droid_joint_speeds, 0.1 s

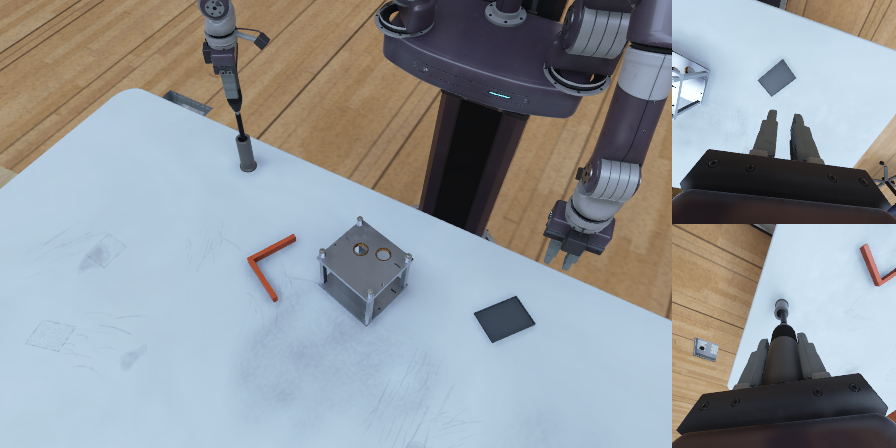R joints 53 28 30 91 0 30 4, 306 -507 1046, 1 -1 -100, 83 56 0, 38. L joints 17 16 42 93 0 28 -13, 403 293 1050, 0 0 -100, -7 100 0, 22. Torso joints 867. Base. Camera 1037 190 1863, -50 -29 -81, -49 87 0

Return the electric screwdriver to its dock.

[0.04, 0.03, 0.01, -0.02, -0.02, -0.03, -0.13, 1.00, 0.00, 0.00, 0.00, 0.00, 0.00, 0.00, 0.00, 0.77, 0.000, 0.000, 0.000, 0.00]
